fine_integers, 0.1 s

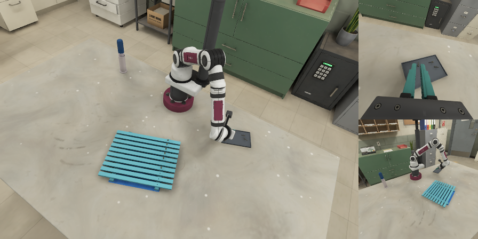R 58 343 58, -76 8 -64, 1 99 12, 11. Camera 809 436 902, -59 -30 -75, -54 84 9
5779,34293,5784,509,-22704,-1368,1088

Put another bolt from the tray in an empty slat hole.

4046,35092,5072,-264,-22668,-354,1088
